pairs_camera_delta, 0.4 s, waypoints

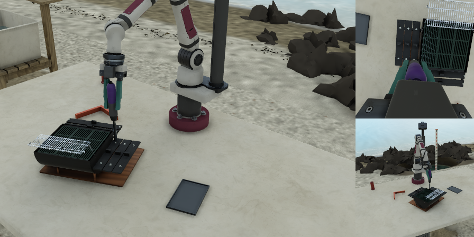R -218 -43 1334, -7 97 24, -97 -12 22, 29. Camera 839, 1 -87 -49

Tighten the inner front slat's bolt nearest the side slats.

position x=-4 y=-41 z=+25 grip=-29
